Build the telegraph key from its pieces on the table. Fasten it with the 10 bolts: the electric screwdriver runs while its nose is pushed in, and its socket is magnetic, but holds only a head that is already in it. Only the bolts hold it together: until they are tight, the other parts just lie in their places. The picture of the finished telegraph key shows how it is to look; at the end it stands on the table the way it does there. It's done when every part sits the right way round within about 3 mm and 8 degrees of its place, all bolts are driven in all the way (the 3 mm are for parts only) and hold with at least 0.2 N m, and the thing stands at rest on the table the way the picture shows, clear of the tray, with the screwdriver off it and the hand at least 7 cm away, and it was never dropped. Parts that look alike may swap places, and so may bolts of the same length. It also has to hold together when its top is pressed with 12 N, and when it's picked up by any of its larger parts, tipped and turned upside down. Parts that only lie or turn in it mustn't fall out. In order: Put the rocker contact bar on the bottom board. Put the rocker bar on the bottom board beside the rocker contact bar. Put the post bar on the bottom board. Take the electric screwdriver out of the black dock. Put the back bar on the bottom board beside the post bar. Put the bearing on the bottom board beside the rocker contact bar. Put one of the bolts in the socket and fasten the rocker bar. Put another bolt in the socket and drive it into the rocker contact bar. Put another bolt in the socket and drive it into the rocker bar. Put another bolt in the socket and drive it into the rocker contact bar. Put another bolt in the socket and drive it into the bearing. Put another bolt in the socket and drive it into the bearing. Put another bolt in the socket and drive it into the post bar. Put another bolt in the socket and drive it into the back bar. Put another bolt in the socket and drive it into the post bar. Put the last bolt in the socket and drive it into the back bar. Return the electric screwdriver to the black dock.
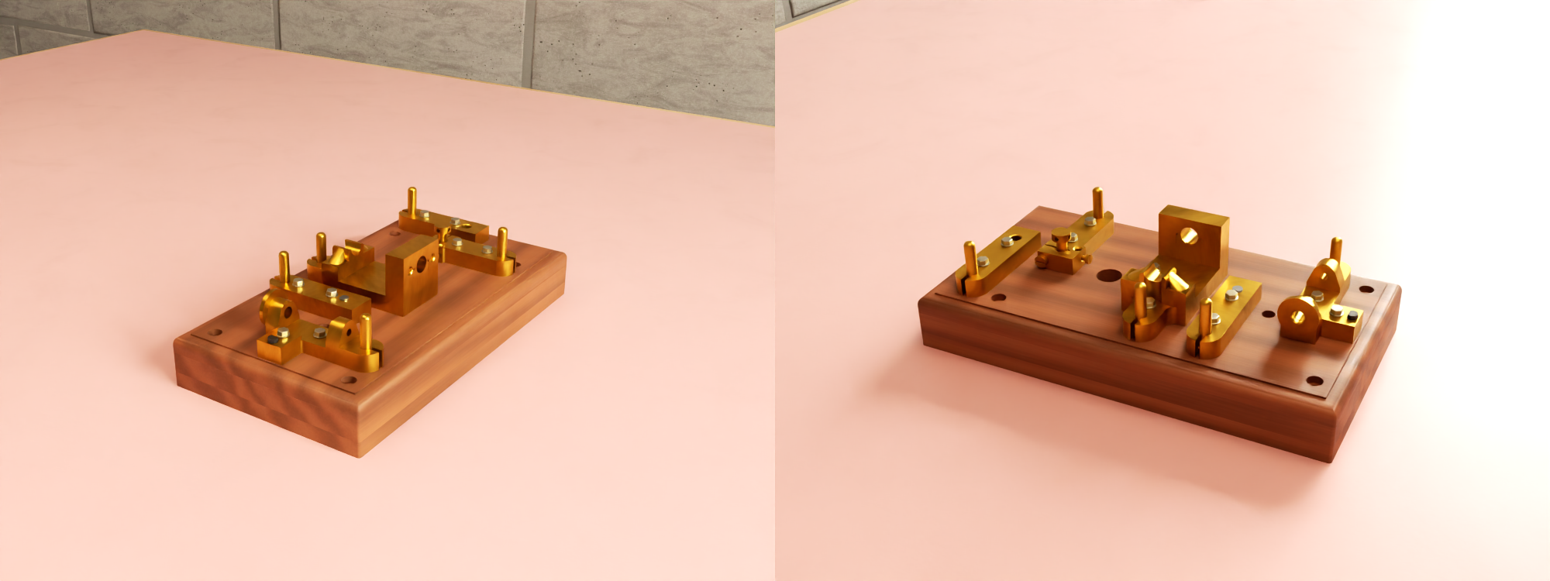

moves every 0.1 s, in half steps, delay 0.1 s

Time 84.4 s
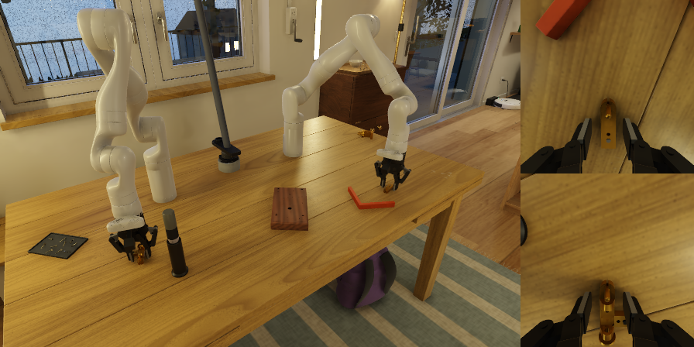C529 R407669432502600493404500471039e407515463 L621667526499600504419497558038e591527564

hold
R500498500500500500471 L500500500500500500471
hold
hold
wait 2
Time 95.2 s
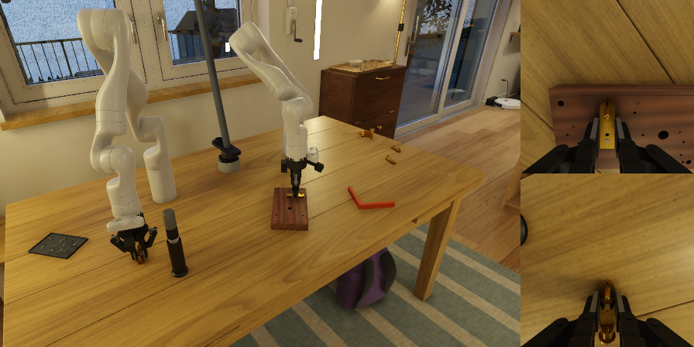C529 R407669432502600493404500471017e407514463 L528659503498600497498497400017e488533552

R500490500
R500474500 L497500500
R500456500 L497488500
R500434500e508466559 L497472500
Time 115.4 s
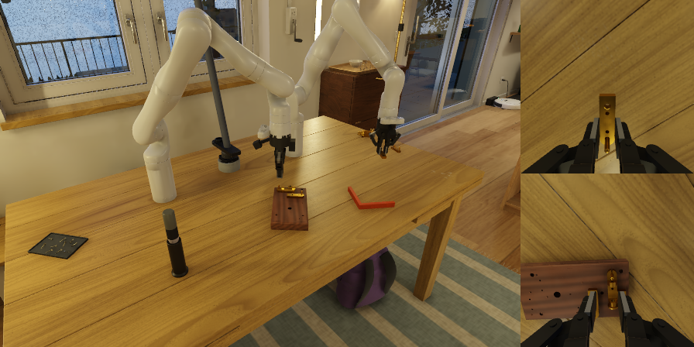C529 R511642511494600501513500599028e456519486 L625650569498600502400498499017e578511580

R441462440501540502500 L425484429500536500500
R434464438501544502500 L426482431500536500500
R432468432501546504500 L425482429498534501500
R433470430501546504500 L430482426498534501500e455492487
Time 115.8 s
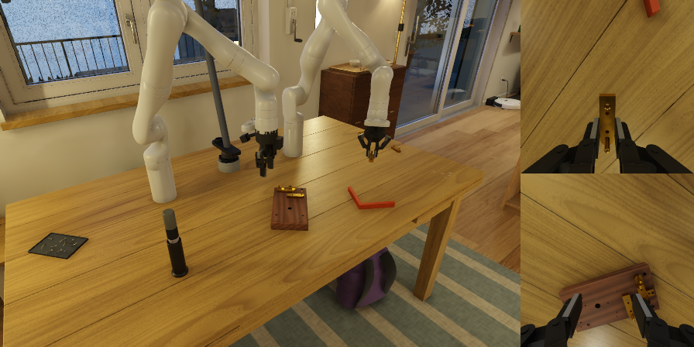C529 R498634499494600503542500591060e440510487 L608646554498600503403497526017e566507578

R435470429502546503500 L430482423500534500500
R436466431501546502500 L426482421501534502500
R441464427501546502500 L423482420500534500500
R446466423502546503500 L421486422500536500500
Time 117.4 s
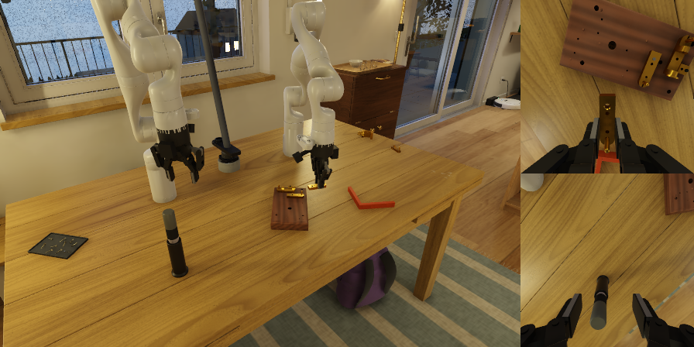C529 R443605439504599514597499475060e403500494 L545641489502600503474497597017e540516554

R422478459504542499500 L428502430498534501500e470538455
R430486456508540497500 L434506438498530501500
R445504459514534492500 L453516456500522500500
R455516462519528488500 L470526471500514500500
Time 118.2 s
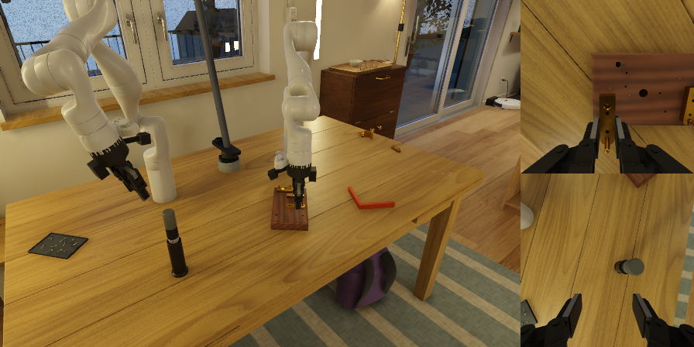C529 R421606424528592528573499432060e393505478 L527650472502600503502497600017e533530538

R471538472523520474500 L503534500
R471540472522520473500 L503526500
R470540471520520474500 L500516500
R474540470519520472500 L500510500
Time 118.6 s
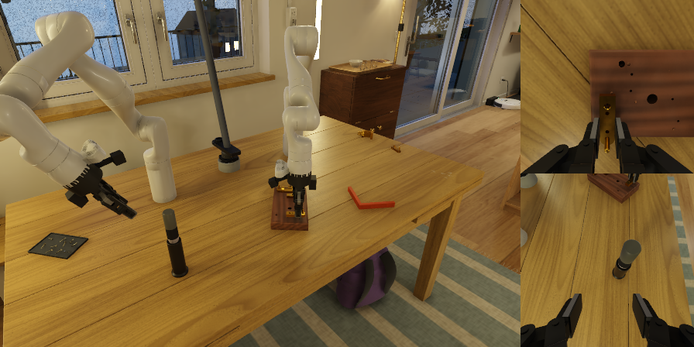C529 R415614418549579537562498422060e382516462 L527657472502600503502497600017e533533536

R475538471518520471500
R476538473518520471500
R484536477517518469500 L500498500
R489536483517516469500
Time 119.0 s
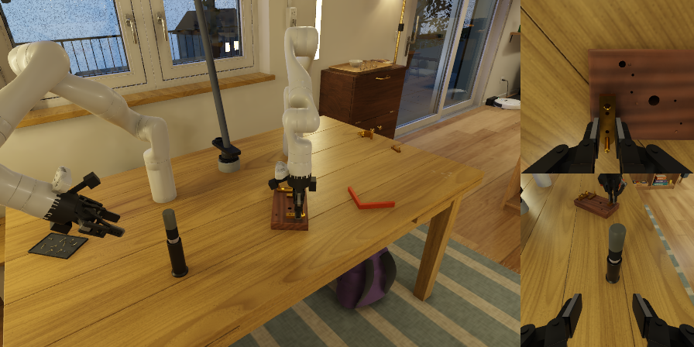C529 R410621411569562538550498413060e369531450 L527658472502600503502497600017e533533535

R501532494515510468500e453572466
R517528502515506468500
R527528509515504468500
R532528515515502468500
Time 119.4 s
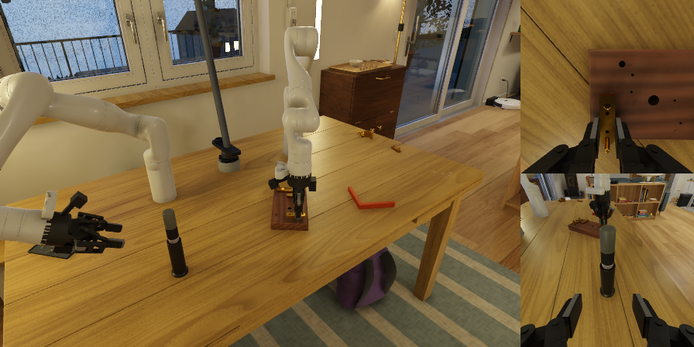C529 R411627410583539539543498410060e358547442 L527657472502600503502497600017e533533535

R535524519514500466500
R536520517514500466500
R532520515515502468500
R535522516515500471500
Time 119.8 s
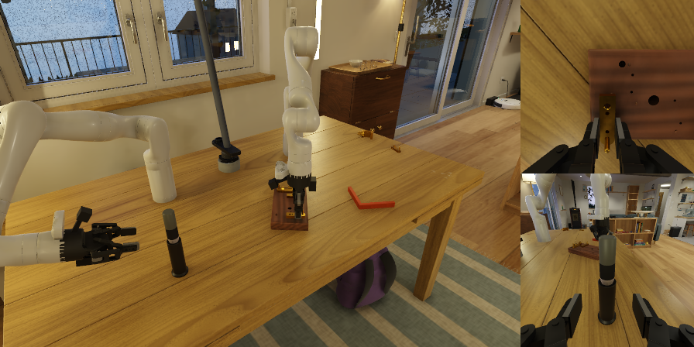C529 R418632413590514542542497409060e352562437 L527657472502600503502497600017e533533535

R527518512512500476500
R522512508508500481500
R511506504506502488500
R505506504502500493500
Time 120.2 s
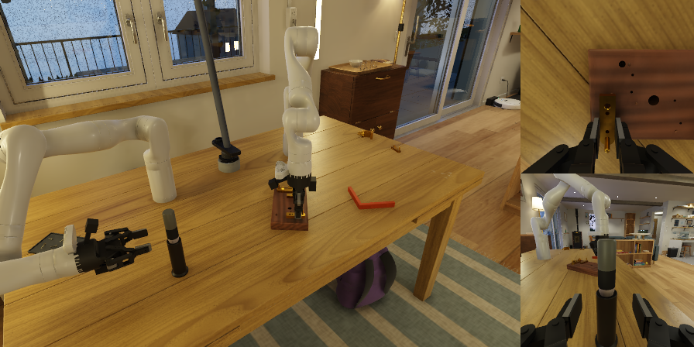C529 R423635415591495542542497409060e350576433 L527657472502600503502497600017e533533535

R501502502500500497500
hold
hold
hold
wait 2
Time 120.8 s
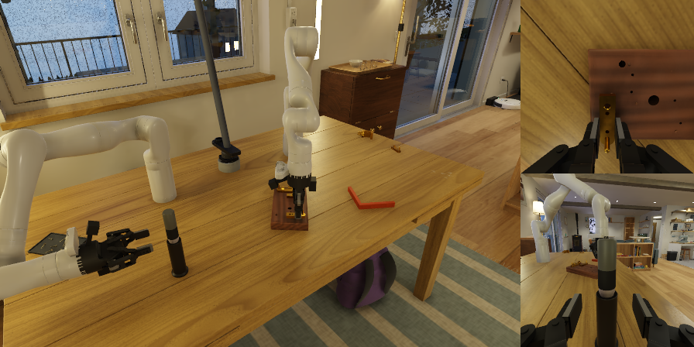C529 R423635416591493542541497409060e349579433 L527657472502600503502497600017e533533535

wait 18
R503500500
R507500502 L497502500
R515502506 L497506500
R525502513 L497508500
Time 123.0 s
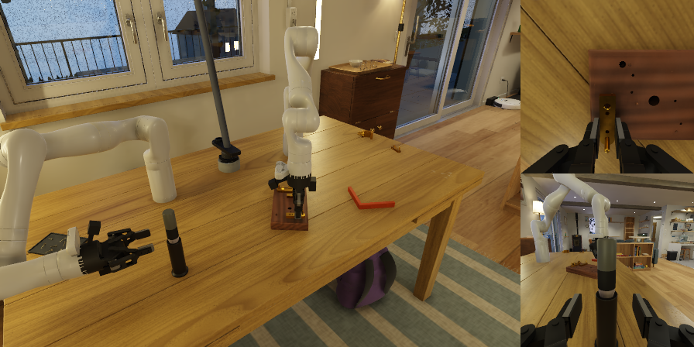C529 R424635416591493541541497409060e349579433 L527658472502600503502497600017e533533535

R533502517 L500506500
R532502515 L502504499
R529502515 L503506500
R529500515
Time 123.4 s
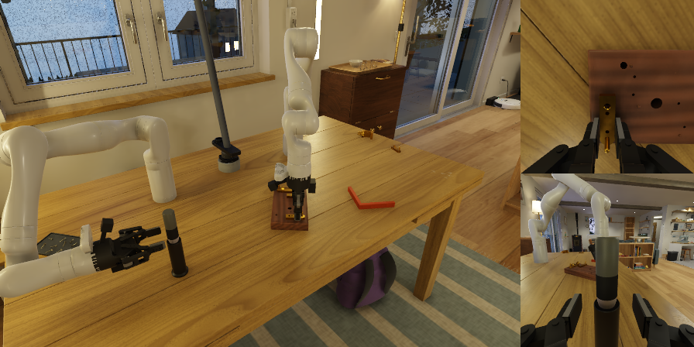C529 R431636420591493542542497409060e351577432 L527659472502600503502497600017e533534535

R531498514 L500504500
R528500514e516488495
R523500510
R513500507
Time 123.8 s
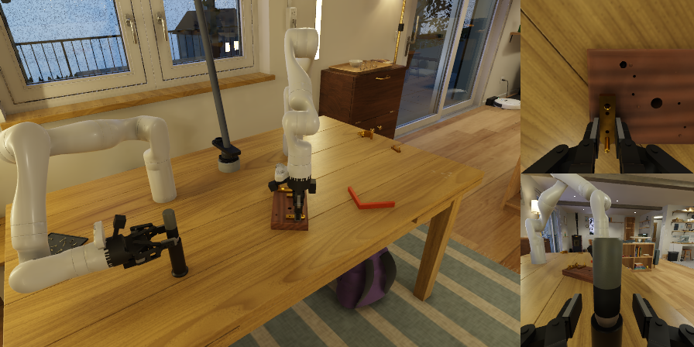C529 R437636423591493542542497409060e354575432 L527659472502600503502497600017e533534534

R505500504
hold
hold
R500500500500500500460
R500500500500500500460
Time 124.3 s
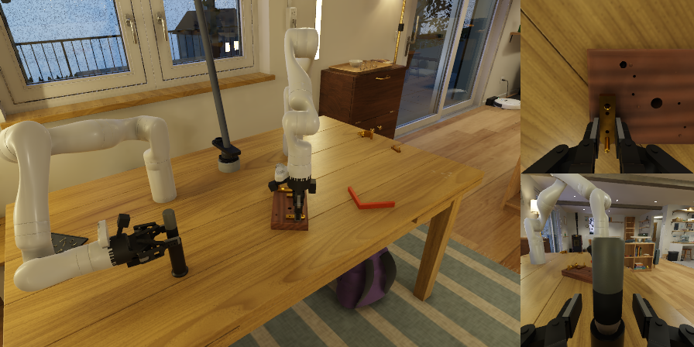C529 R439636423591493542541497409060e354574431 L527659472502600503502497600017e533534534

R500500500500500500460
R500500500500500500460
R500500500500500500490
R500500500500500500490
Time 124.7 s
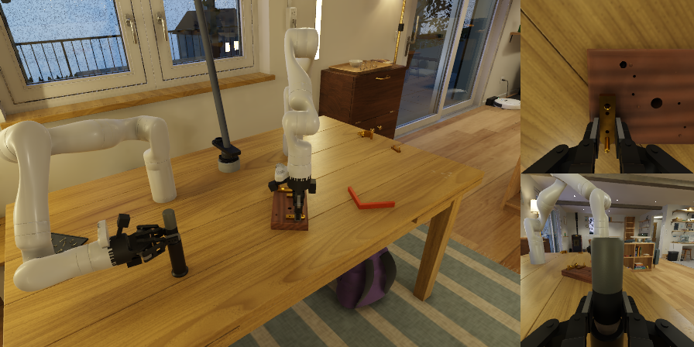C529 R439636423591493542541497409031e355574431 L527659472502600503502497600017e533534534

R500500500500500500490
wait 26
L500504500500500500514
L500504500500500500509
hold
hold
hold
hold
L502498499
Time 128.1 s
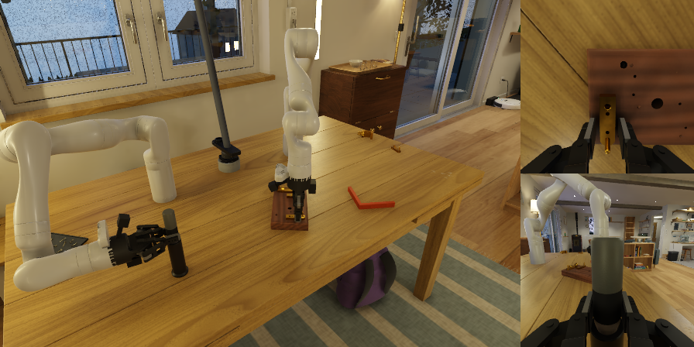C529 R439636423591493542541497409031e355574432 L527660472502600503502497600026e533535534

L500494500
L500488500
L499474498
L499458498
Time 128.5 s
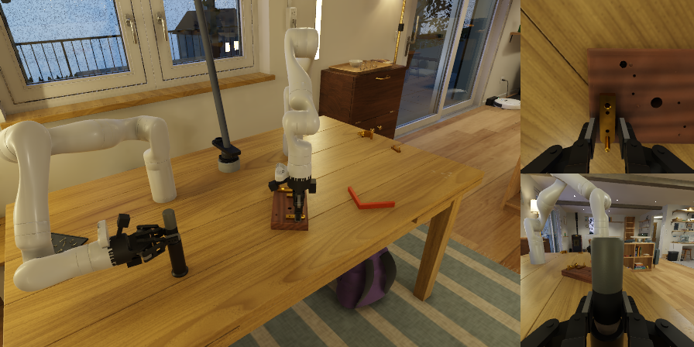C529 R439636423591493542541497409031e355574432 L527659472502600503502497600026e533534535

L501442502
L506436508502498499500
L521438517500494500500
L533450530500488500512
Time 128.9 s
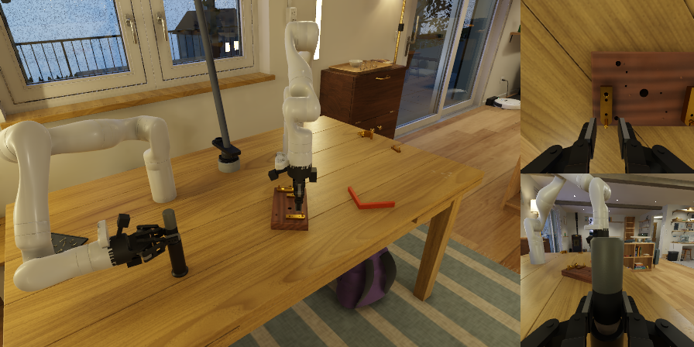C529 R439636423591493542541497409031e355574432 L527648473502600503501497600026e534529539

L552472551500480500500
L559486566500476500500e517458548
L572494573500472500500
L572498576500472500500
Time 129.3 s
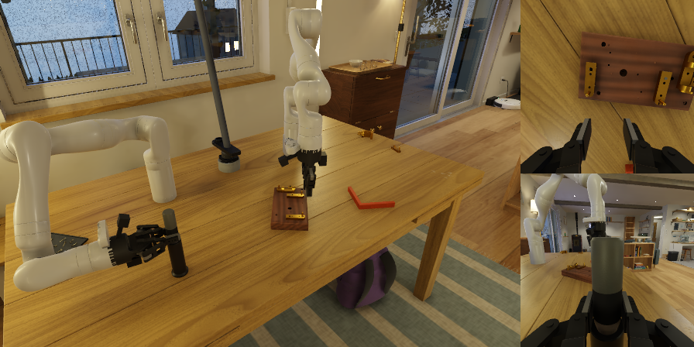C529 R439636423591493542541497409031e354574431 L537640483502600503488498599038e537520549

L574500579502472499500
L570500580501472502500
L574500576500470500500
L576500575500470500500e519478541
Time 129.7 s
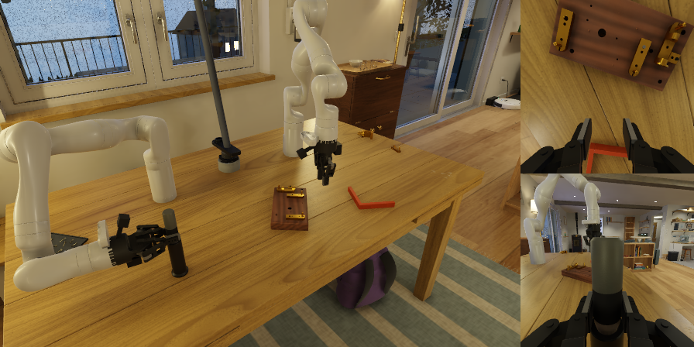C529 R439636423591493542541497409031e354574431 L552640499501600503468497595038e543512559

L573500578500472500500
L575500581500470500500
L573500580502470499500
L574500579503472500500
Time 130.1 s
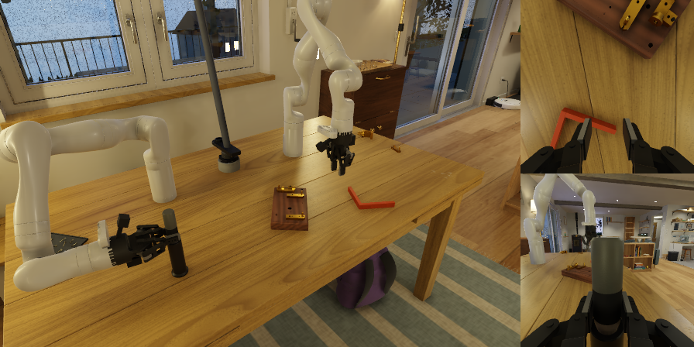C529 R439636423591493542541497409031e354574431 L568640516500600503447498585038e548508569

L573500578500472500500
L574502576500470500500
L573502575500470500500
L573504578500472500500e520496520
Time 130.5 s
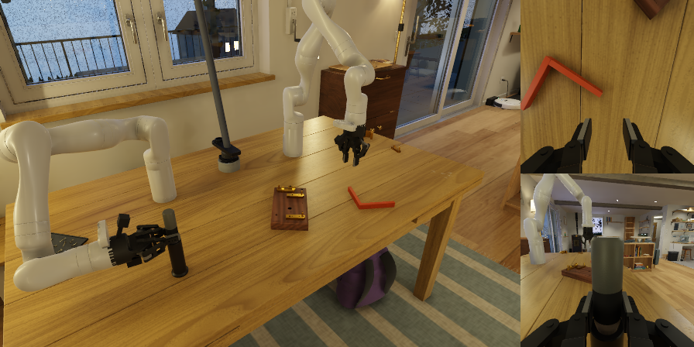C529 R439636423591493542541497409031e354574431 L584640532500600503430498572038e553505576

L574504579502472499500
L574504579502470499500
L574506579500470500500
L573506580500470500500
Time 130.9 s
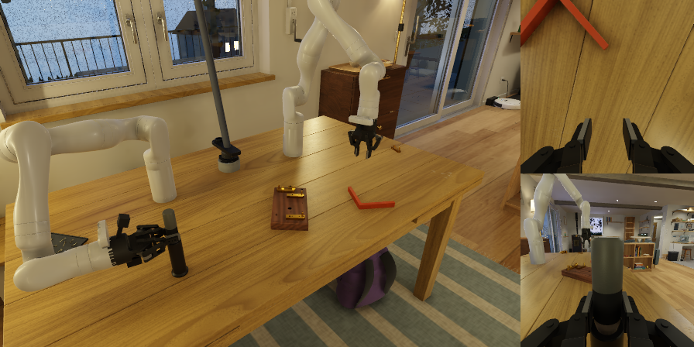C529 R439636423591493542541497409031e354574431 L600641549499600503416497555038e559504581

L574506579500472500500
L575506581500472500500
L575504581500470500500
L573504578502470499500
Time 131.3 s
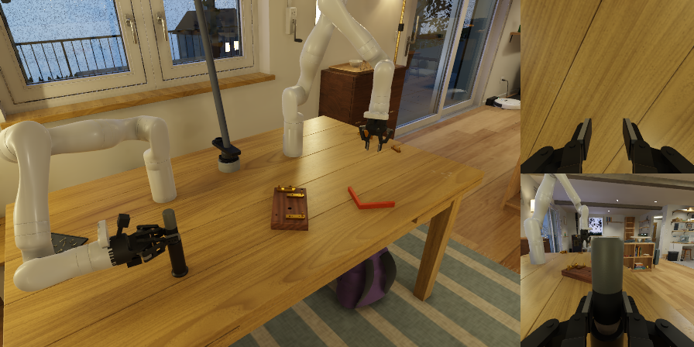C529 R439636423591493542541497409031e354574431 L616643566498600503407497535038e568505585

L570504574502472499500
L566510575500472500500e548518506
L571510579500470500500
L578510581500470500500
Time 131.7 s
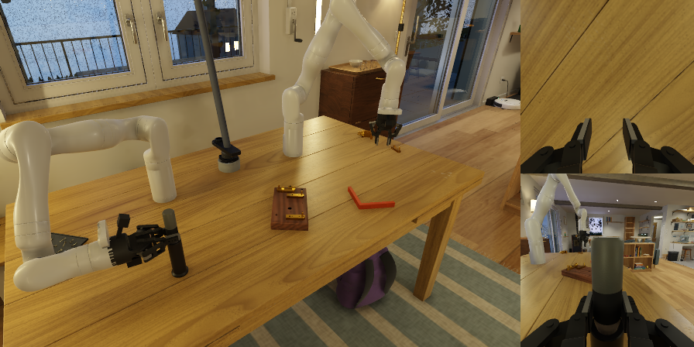C529 R439636423591493542541497409031e354574431 L631644582497600502401497514038e577508587

L579508578500472500500
L576508575500472500500
L574510576500472500500
L572514576500472500500
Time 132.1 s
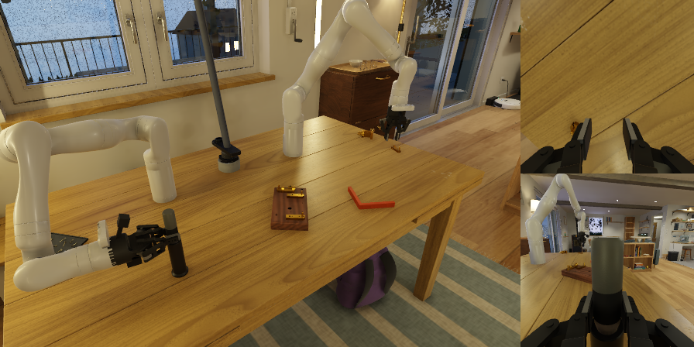C529 R439636423591493542541497409031e354574431 L647646598497600502400497493038e591514591

L560520565500476500500
L548524549500482497500e546534510
L529534531500490497500
L512542516
